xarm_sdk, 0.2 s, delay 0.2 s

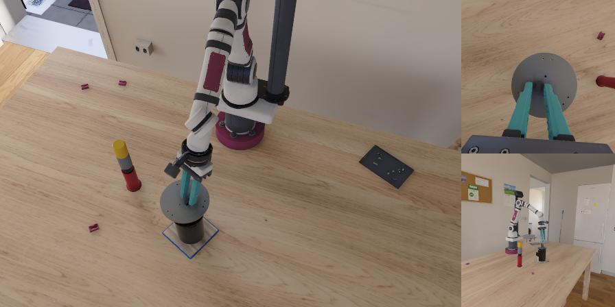R 411 6 225, 25 -11 -96, -38 -92 0, 20. Camera 844 283 1118, -54 -20 -82, -34 94 -1
arm.set_servo_cartesian([411.3, 6.3, 224.5, 179.8, -16.0, -22.5])
arm.set_gripper_position(208)

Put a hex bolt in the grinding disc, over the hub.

arm.set_servo_cartesian([365.7, 66.4, 244.9, 175.6, -13.4, -16.8])
